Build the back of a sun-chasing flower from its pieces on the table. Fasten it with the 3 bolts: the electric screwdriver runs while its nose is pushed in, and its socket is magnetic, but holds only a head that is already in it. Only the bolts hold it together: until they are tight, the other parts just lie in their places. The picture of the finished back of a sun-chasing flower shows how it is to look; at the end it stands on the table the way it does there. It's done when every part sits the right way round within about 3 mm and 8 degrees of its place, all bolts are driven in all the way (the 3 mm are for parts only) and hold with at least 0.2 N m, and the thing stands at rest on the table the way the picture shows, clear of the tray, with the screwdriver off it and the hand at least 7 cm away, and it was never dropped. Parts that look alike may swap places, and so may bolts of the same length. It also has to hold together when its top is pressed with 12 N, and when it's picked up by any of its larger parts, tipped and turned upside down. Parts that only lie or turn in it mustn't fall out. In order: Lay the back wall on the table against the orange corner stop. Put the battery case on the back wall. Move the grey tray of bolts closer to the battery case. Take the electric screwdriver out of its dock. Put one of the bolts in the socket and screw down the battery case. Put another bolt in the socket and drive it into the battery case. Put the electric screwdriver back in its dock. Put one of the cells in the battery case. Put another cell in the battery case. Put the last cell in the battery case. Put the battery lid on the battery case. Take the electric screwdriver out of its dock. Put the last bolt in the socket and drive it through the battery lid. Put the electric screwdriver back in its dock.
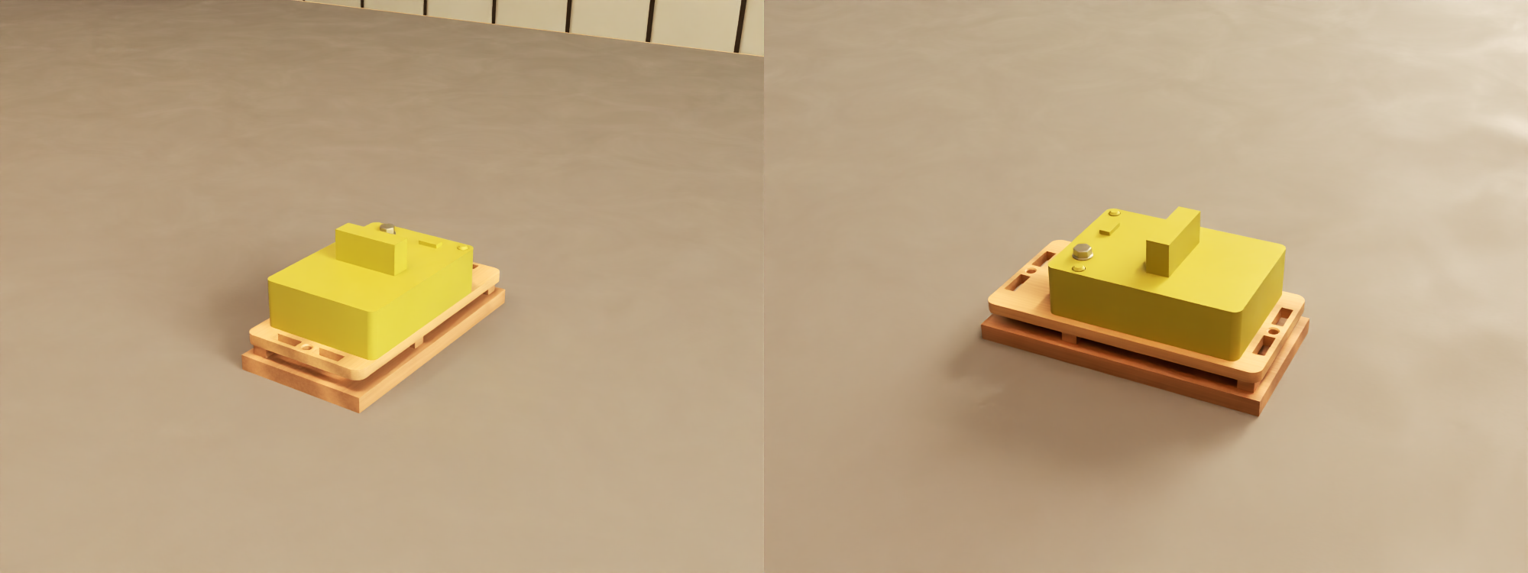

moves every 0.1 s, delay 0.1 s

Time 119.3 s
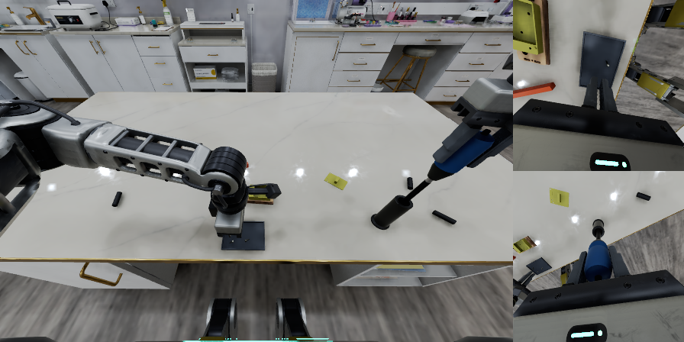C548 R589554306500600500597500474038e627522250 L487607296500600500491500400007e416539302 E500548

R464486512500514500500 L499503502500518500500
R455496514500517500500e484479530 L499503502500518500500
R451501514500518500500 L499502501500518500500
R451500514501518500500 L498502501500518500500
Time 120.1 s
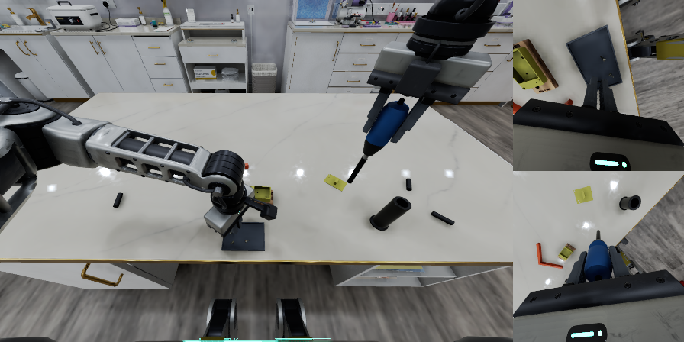C548 R554549317500600500575500434038e612506275 L486610298500600500441500419007e416539302 E500548

R458501513501516501500 L498502501500518500500
R465500510501513501500 L498502501500518500500
R476499507500509500500e479494510 L498502502500518500500
R485499505500506500500 L499502502500518500500
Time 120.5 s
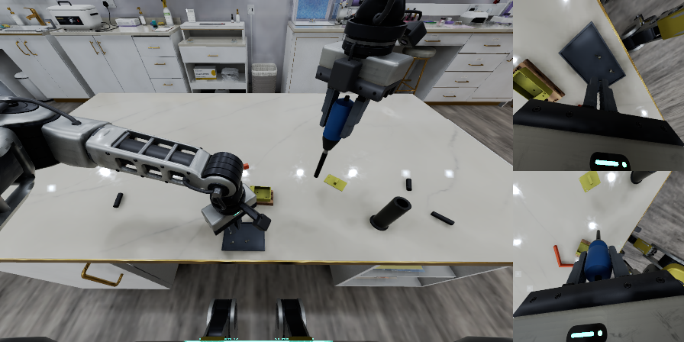C548 R536550322501600500558500419038e599502287 L485611298500600500421500439007e416538302 E500548

R493499503 L499502501500518500500
R498498501 L499502501500518500500e500495500
L498503502500518500500
L498503502500518500500
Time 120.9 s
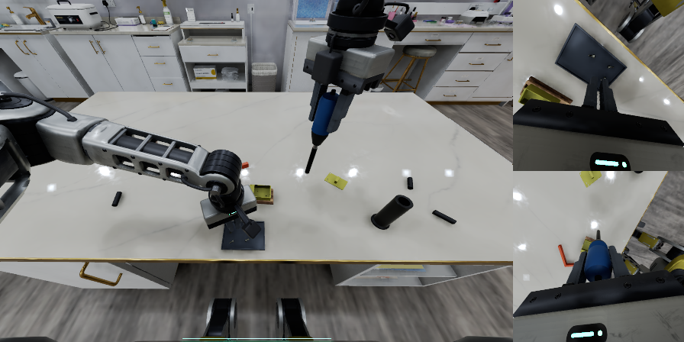C548 R532549324501600500554500416038e595499288 L485611299500600500407500463007e415537302 E500548

L499503501500518500500
L499501502500518500500
L499501502500518500500
L498502501500518500500
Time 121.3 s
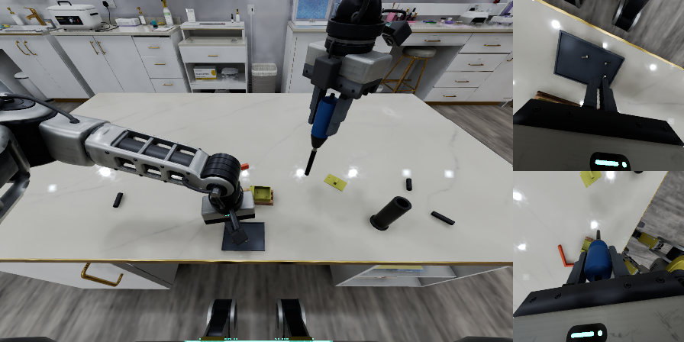C548 R532550324501600500554500416038e595500288 L484613300500600500401500489007e415536302 E500548

L498502501500518500500
L499502501500518500500
L499502501500518500500
L498503501500517500500
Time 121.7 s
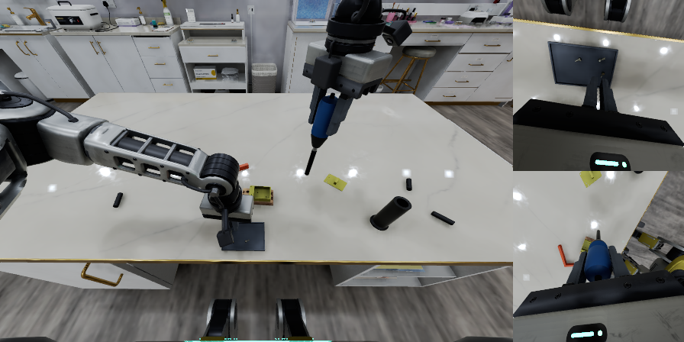C548 R532550324500600500554500416038e595500288 L484614300500600500401500516007e415536302 E500548

L498502501500514500500
L499502501500510500500
L500501500500506500500
L500500500
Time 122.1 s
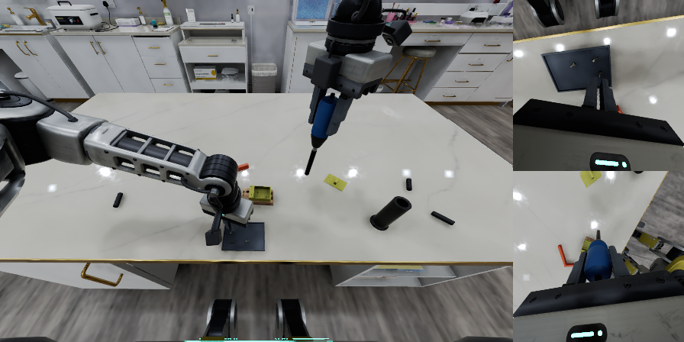C548 R532550324500600500554500416038e595500288 L483615301500600500407500537007e415535301 E500548

hold
hold
hold
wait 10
L500502500500497500500
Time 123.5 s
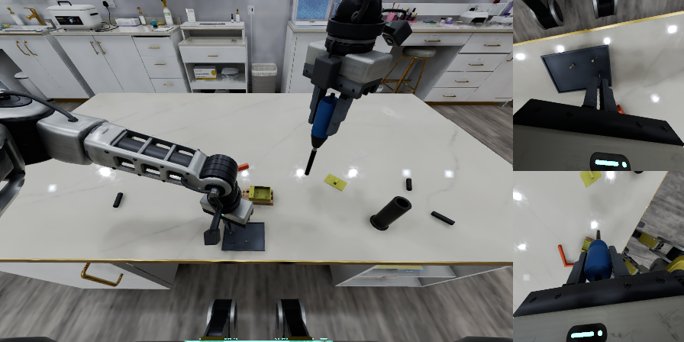C548 R532550324500600500554500416038e595500288 L483615301500600500408500538007e415535301 E500548

L500503500500493500500
L500505500500489500500
L499507500500487500500
L499509500500491500500
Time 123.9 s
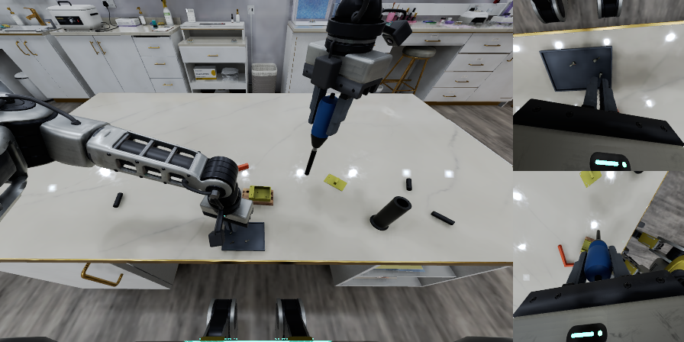C548 R532550324500600500554500416038e595500288 L483616301500600500404500527007e415537301 E500548

L499508501
L500505500500499500500
hold
hold
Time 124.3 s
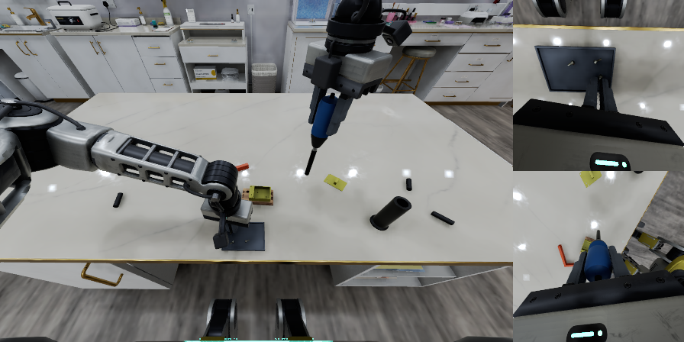C548 R532550324500600500554500416038e595500289 L483619301500600500402500521007e415539301 E500548

hold
hold
L500501500500500500493
hold
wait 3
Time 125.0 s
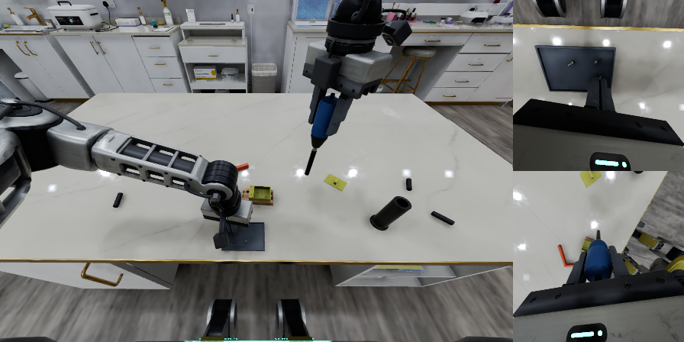C548 R532550324500600500554500416038e595500288 L483619301500600500402500521002e415539301 E500548

hold
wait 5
L500497500
L500492500
L500481500
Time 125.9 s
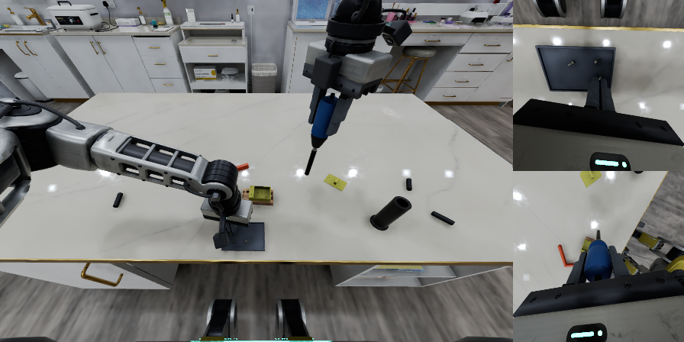C548 R532550324500600500554500416038e595500288 L483618301500600500402500521002e415538301 E500548

L499471499
L500466501498497500500
L501468503494493501500
L502477505491489501500
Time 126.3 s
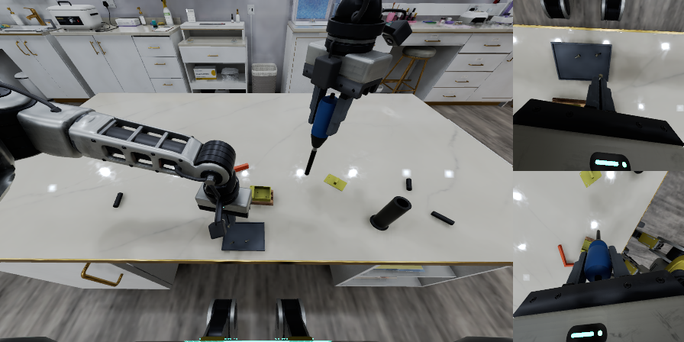C548 R532550324500600500554500416038e595500289 L483606301500600498402501518002e413533301 E500548

L502487506489487501500
L502494506489486501500
L502498506489486500500
L503500506489485499500
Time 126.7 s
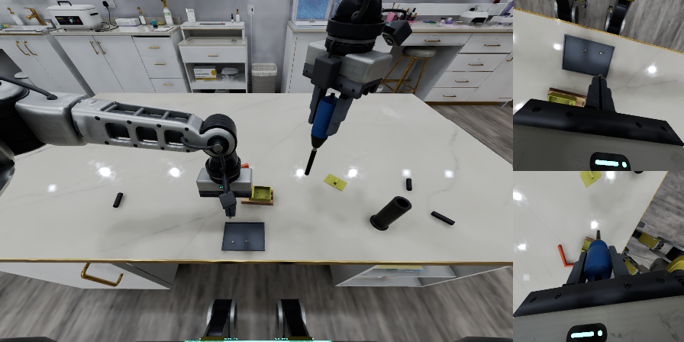C548 R532550324501600500554500416038e595500288 L484600304501598482400500499002e414531301 E500548

L503501506489485499500
L503500506489485498500
L504500506489486497500
L504500506489486497500
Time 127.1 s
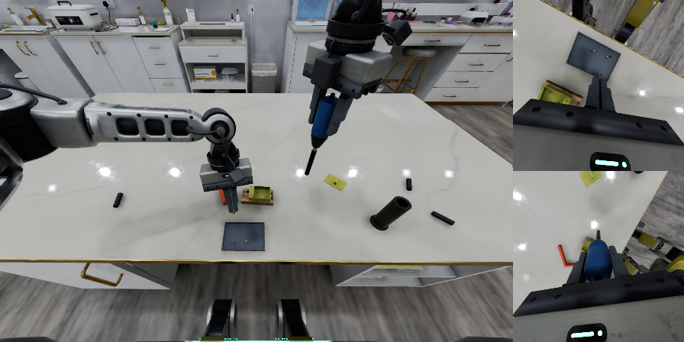C548 R532550324500600500554500416038e595500288 L485600307509594467403501476002e414534301 E500548

L504501506489485497500
L504500507490485496500e496506498
L505500507490485495500
L506499507490485494500
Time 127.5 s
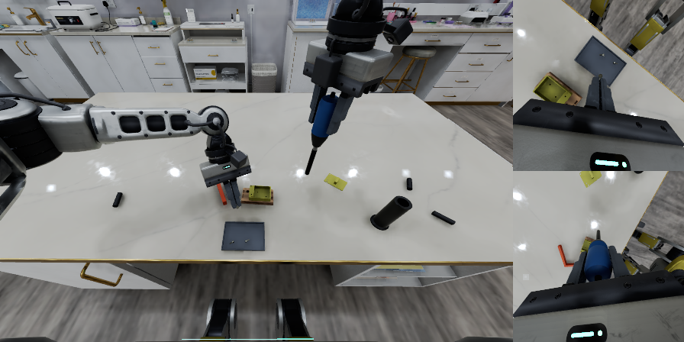C548 R532549324500600500554500416038e595499288 L487600310522587456410500456002e413537300 E500548

L506499507490485494500
R496499500 L505499508491486493500
R492499500 L505498509492486493500
R482497501 L505499509492485493500
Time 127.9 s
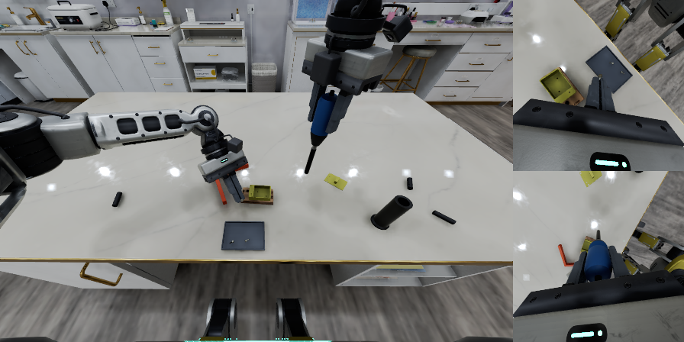C548 R531549324501600500554500416038e594499289 L489599313540577450422500437002e410541299 E500548

R471496502e477491512 L506499509492485492500
R461496503 L505499509492485491500
R455497503 L505499510493485491500
R459502503 L505500510494485491500
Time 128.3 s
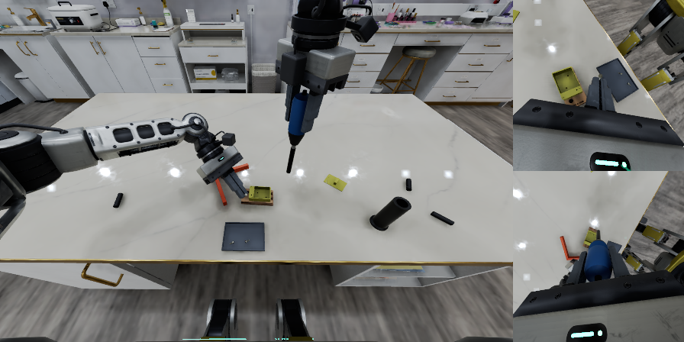C548 R518549325501600500554500416038e585498293 L492600317560565453438500421002e407547296 E500548

R469507503 L506498510494486490500
R483510503 L506498510494486490500
R495510502 L505498510495485490500
R500507500 L505498510496485489500
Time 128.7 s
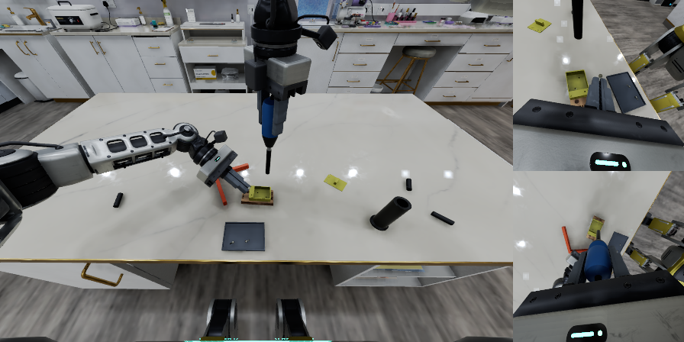C548 R506552326501600500554500416038e573498298 L494599321577551463456500410002e404552292 E500548

L506497511496486489500
R500500500500501500500 L509497511496486488500
L511498510497486488500
L517498505497490488500
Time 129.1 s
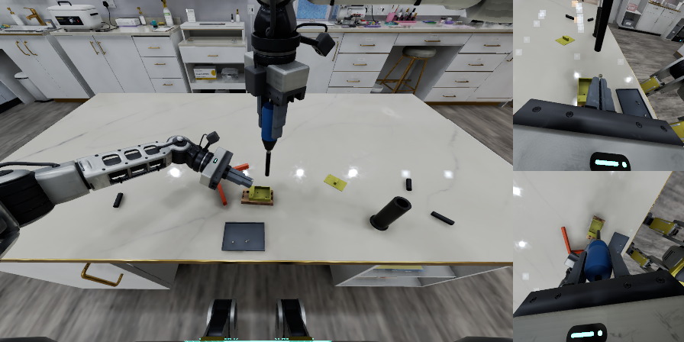C548 R507554326500600500553500415038e573499298 L497598326591535478477500403002e401559287 E500548

L525498501498494488500
L524498499498497490500
L517498498499499493500
L509499498
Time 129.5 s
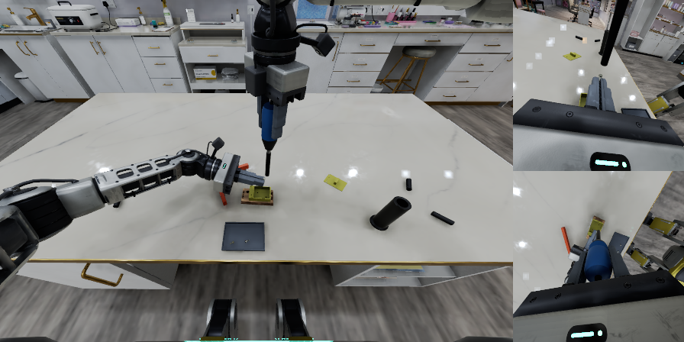C548 R507554326500600500553500415038e573499298 L506597327597520485485500401002e404567284 E500548

L504500498500500499500
hold
hold
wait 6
R501501499
